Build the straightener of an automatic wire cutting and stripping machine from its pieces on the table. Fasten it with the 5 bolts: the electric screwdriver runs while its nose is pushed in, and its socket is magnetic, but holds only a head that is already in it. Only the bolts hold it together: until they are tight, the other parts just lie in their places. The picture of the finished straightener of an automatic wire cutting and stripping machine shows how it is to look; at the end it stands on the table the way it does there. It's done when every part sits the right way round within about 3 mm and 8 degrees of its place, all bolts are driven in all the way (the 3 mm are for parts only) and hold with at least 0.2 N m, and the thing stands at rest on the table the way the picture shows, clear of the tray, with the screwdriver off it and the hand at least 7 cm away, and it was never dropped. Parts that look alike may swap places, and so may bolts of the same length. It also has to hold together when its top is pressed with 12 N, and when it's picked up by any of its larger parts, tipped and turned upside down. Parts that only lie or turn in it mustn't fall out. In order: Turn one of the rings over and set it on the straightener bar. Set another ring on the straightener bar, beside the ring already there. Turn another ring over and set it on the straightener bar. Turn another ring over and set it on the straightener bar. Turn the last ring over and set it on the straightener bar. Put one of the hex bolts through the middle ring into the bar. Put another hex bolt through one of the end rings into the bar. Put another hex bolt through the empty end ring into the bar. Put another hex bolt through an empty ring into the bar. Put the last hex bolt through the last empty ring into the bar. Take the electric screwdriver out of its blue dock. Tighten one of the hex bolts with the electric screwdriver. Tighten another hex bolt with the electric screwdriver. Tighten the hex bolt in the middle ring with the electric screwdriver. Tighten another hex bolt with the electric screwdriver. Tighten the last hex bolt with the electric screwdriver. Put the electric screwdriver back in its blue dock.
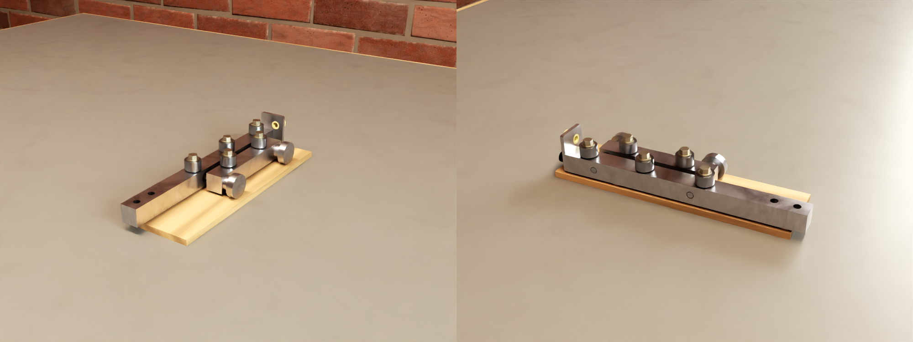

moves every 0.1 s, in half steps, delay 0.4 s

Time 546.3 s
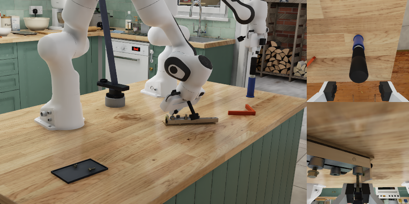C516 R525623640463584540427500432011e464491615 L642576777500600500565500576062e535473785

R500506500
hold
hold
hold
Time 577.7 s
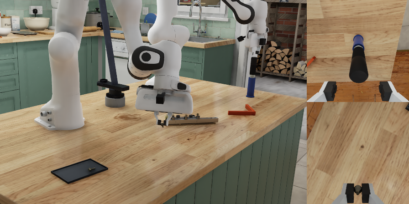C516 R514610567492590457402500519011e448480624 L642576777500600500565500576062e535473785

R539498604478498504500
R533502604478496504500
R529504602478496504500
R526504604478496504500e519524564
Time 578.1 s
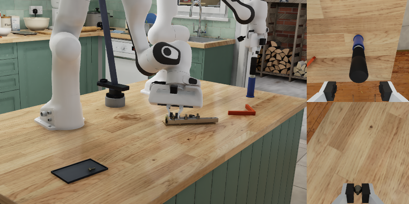C516 R523609585490583446402500518011e451481631 L642576777500600500565500576062e535473784

R519506609480498503500
R515506613480496503500
R511508611478496504500
R508510611478496504500
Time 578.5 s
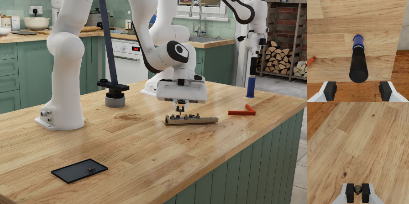C516 R530610609489572432401500516011e455485645 L642576777500600500565500576062e535473785

R503514602480498503500
R500514594481498502500
R496518576486498501500
R494522558
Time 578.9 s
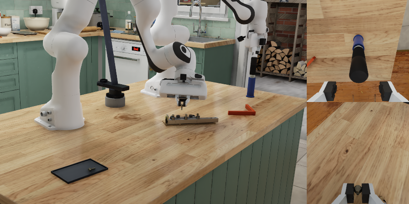C516 R532611630489562423401500514011e458489654 L642576777500600500565500576062e535473785

R495520532
R497516515500500500500
R499510506e500510513
hold
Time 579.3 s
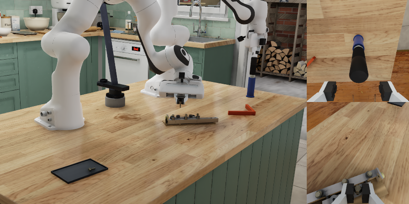C516 R532614648490553416401500513011e460497666 L642576777500600500565500576062e535473784

R501500502500500500500
hold
hold
hold
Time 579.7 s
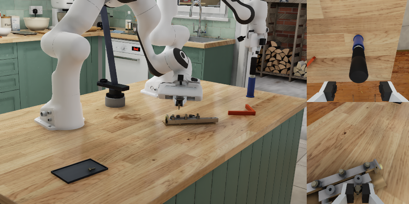C516 R532617651489552416401500513011e461500669 L642576777500600500565500576062e535473785

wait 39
R499500498
R496500488
R494502477
R495506468
R494510469
R497512480
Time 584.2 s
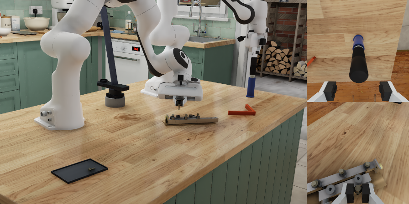C516 R531617651489552416401500513011e461500669 L642576777500600500565500576062e535473784

R498512491
R500510500
R500510500
R500510500
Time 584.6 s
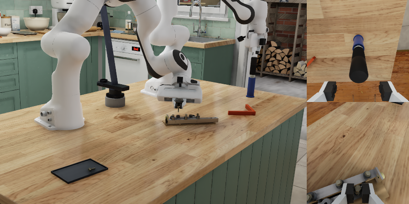C516 R530619645489552416401500513011e461499668 L642576777500600500565500576062e535473784

R500508500
R500504500
R500502497
R498502494
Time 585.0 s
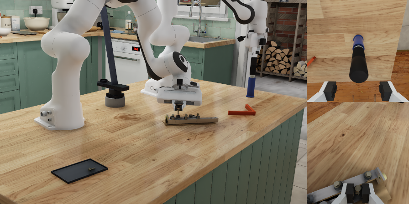C516 R530621645489552416401500513011e462501668 L642576777500600500565500576062e535473784

R498502497496500501500
R498502501486500501500
R502500506480500503500
R502500506484500502500
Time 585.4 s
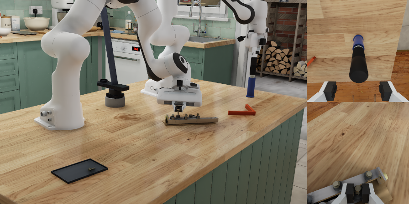C516 R530622644489553416401500513011e463501669 L642576777500600500565500576062e535473784

hold
hold
hold
hold
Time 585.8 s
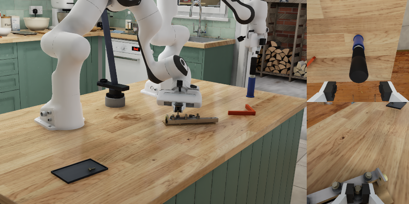C516 R530622645488543411401500513011e464505672 L642576777500600500565500576062e535473784

R501502502496500501500
R501504504484500502500
R499508506480500503500
R501508504
R501508502
R500506500
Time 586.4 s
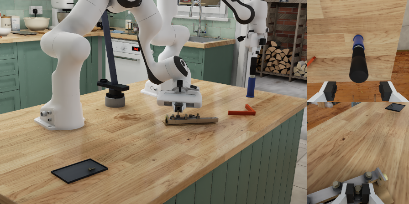C516 R530622645488542410401500513011e464506673 L642576777500600500565500576062e535473784

R500506500
hold
hold
hold
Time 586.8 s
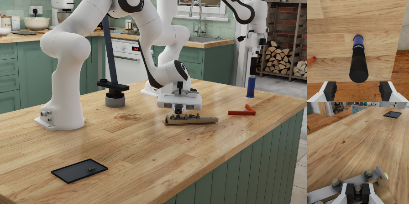C516 R531624646488533407401500513011e466511676 L642576777500600500565500576062e535473784

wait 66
R500500500500500500514
R500500500500500500506
hold
hold
R500496500
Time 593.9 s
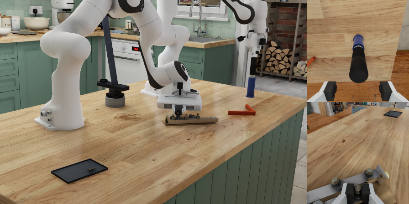C516 R531624646488534407401500513011e466512676 L642576777500600500565500576062e535473784

R500488500
R500478497
R502472493
R504470482502500499500
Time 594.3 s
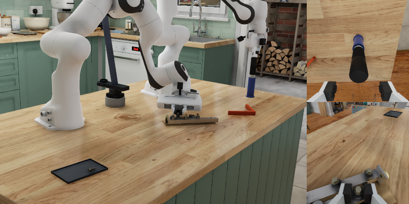C516 R531624646488534407401500513017e466512676 L642576777499600500565500576062e535473784

R507472464506502498500
R513474442512504499500
R514478421519508498500
R510482406523510497500
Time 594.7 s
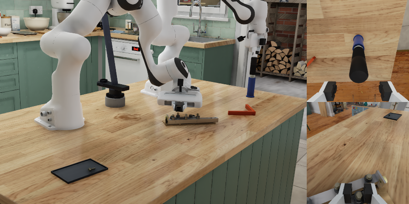C516 R531620645488534407401500513017e465509675 L642576777499600500565500576062e535473784

R504486398526510495500e495456438
R499488394528510493500
R495490392528510493500
R491494391528510493500
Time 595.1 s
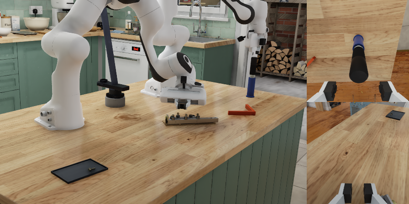C516 R533614629484545412402500518017e464500664 L642576777499600500565500576062e535473784

R486498394527510492500
R480498396527510492500
R475496403525510493500
R470494404525510493500
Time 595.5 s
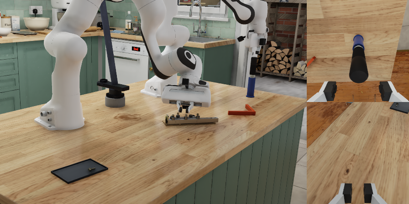C516 R533613609481560422403500523017e463493654 L642576777499600500565500576062e535473784

R466494405525510490500
R459498405525510490500e479484448
R454502406525510490500
R451506409524512489500
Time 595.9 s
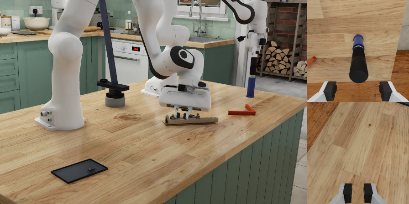C516 R528612588479574436405500530017e461488640 L642576777500600500565500576062e535473784

R444506412524512489500
R438508417524510489500
R430508417524510489500
R428510421526510487500
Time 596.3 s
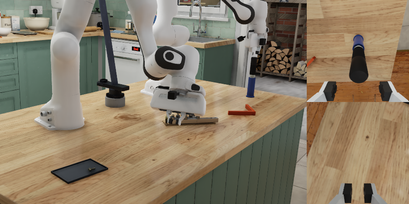C516 R518612565481587454408500538017e456484626 L642576777500600500565500576062e535473784

R426512428525510486500
R420514433523510487500
R415516437523510487500
R415518440525512486500
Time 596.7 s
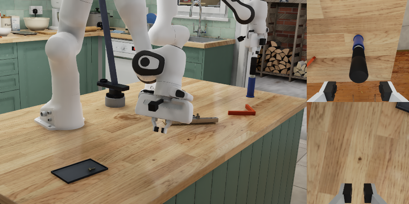C516 R506613550485594469410500544017e453483617 L642576777499600500565500576062e535473784

R411518445523512484500
R408518450522510486500
R404520456522510486500
R406524461522510486500e473512455
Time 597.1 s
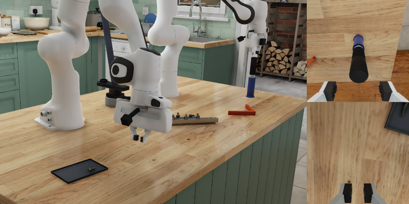C516 R489617536492599487413500550017e447483606 L642576777499600500565500576062e535473784

R412526465520510487500
R425528472516508488500
R442528482509506493500
R464526490505502496500
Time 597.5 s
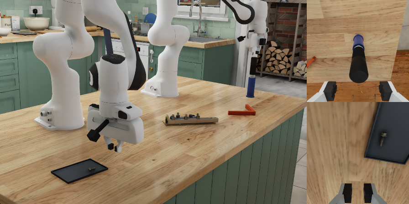C516 R470621526503600503417500556017e439484596 L642576777499600500565500576062e535473784

R482520494
R490512497 L500500500
R497506500
hold
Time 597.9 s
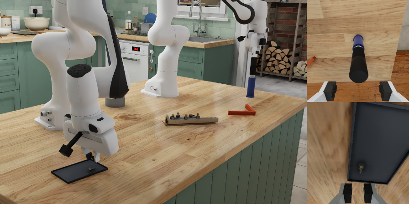C516 R456627521510599513420500560017e435487587 L642576777499600500565500576062e535473784

hold
hold
hold
hold
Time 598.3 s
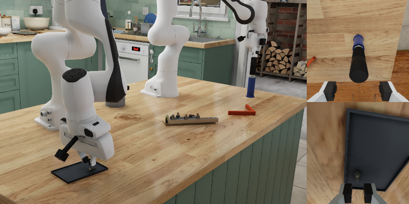C516 R454629520511599513420500560017e435489585 L642576777499600500565500576062e535473784

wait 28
R500504500500502500500
R500510500
R500518500500502500500
R500520500500502500500
R498518501
R499510498
R499506498
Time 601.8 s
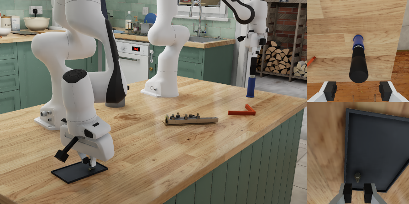C516 R454630520511599513421500561017e435490584 L642576777500600500565500576062e535473784

R497502502
R495500504
R494500505
R494502505
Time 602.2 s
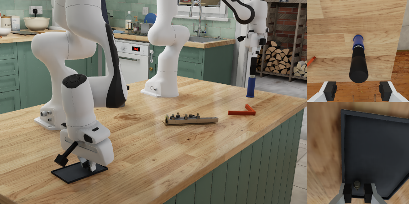C516 R454633520511599513421500562017e436491582 L642576777499600500565500576062e535473784

R494502505
R495500504
hold
hold
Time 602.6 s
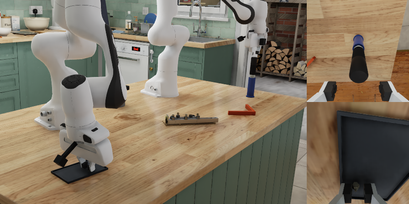C516 R453634521511599513421501562017e435491582 L642576777500600500565500576062e535473784

hold
hold
hold
hold
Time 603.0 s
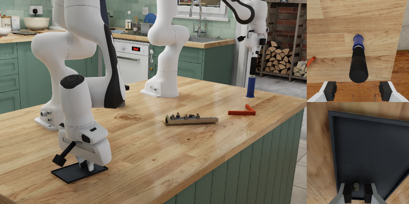C516 R452634521511599513421501562017e435491582 L642576777500600500565500576062e535473784

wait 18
R500500500500502500503
R502500499500506500500
R503500500500508500500
R503502500500512500500
R503502500500514500500
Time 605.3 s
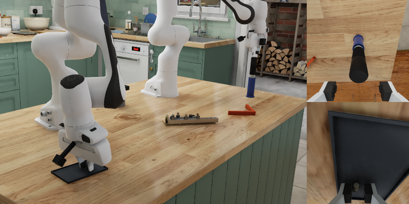C516 R452634521511599513421500562017e435491582 L642576777500600500565500576062e535473784

R502502499500512500500
R501502502
R500504503500502500500
R501504502
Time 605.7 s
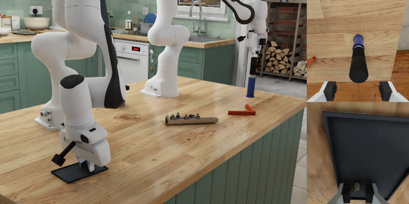C516 R452634521512599512426500567020e435491582 L642576777500600500565500576062e535473784

R500504500
hold
hold
R500500500500500500480
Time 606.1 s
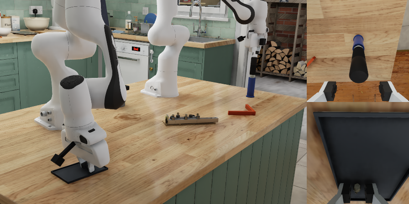C516 R452635522512599512429500571020e435491582 L642576777500600500565500576062e535473784

hold
hold
hold
hold
hold
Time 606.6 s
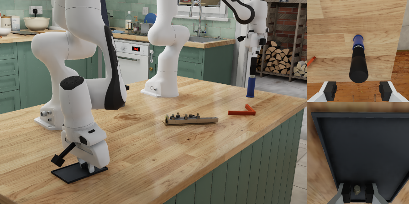C516 R452635521512599512429500571017e436492581 L642576777500600500565500576062e535473784

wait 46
R500496500 L500504500
R500486500 L502512499
R503476500 L503524500
R505468503 L503538500
R515464509500498503500 L503544500
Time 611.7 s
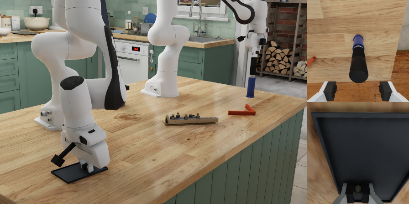C516 R452635522512599512429500571010e436491582 L642576777500600500565500576062e535473784

R532462518497498505500 L502546499
R552464531492496509500 L500538500
R565466541489492511500 L500528500
R573470552485490514500 L500518500
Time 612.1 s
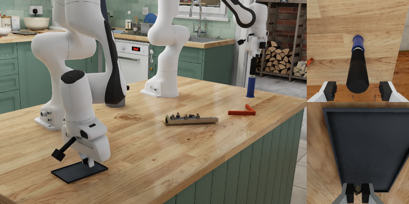C516 R454629522512599511429500570010e434488586 L643583777499600500565501576062e540473778

R577476559484490515500 L502510499
R579480565481490515500 L500506500
R579484568483490514500
R581484571483490514500 L500500500500500500460
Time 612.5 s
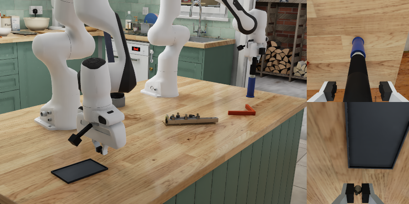C516 R464622529505600506427500568010e436484594 L643589777499600500565501576062e543474773

R579486575483490514500e522494551 L500500500500500500460
R579486575483490514500 L500500500500500500460
R576488578483490514500 L500500500500500500460
R572488579483490514500 L500500500500500500467
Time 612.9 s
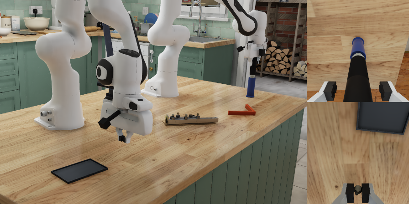C516 R483618545493599491422500562010e441480607 L643590777500600500565500576060e544474772

R568488581481490512500
R565490584481490512500
R565494586481490512500
R563496588481490512500
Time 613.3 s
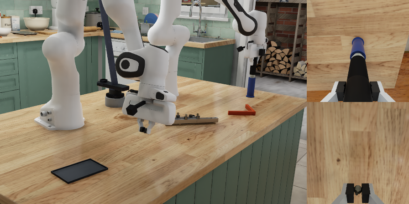C516 R499615561485596477418500557010e445479617 L643590777500600500565500576033e544474772

R562498589481490512500
R559498591481490512500
R557496592479492512500
R555496594479490512500
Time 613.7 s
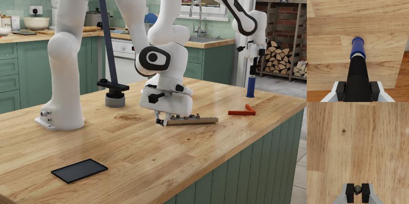C516 R513613579479591463414501551010e450480625 L643590777500600500565500576033e544474772

R553496593480490510500e534526557
R550498593480490510500
R550494593479490509500
R545494594479490509500
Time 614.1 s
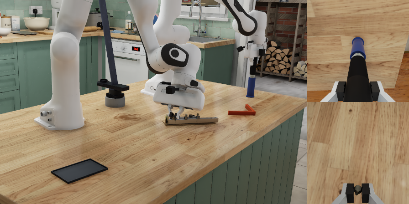C516 R523613596475583451411500546010e455483632 L643590777500600500565500576033e544474772

R542496596479490509500
R539502599477490510500
R536504601476490508500
R532508599478490507500
